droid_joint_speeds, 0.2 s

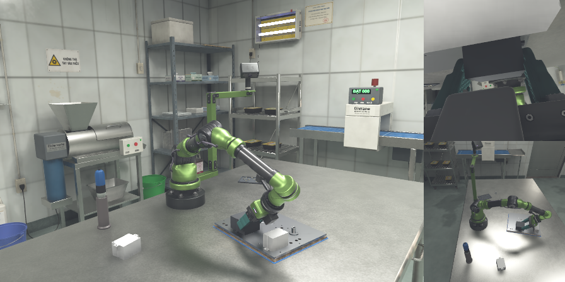R joints 27 62 27 63 -65 132 -35, 394 -88 814, -68 17 -71, -24 -97 0, 66. Camera 948 -901 1259, -65 74 -18, 75 66 -2

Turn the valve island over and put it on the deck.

[-0.01, 0.03, -0.01, -0.03, 0.00, -0.02, 0.01, 0.41]
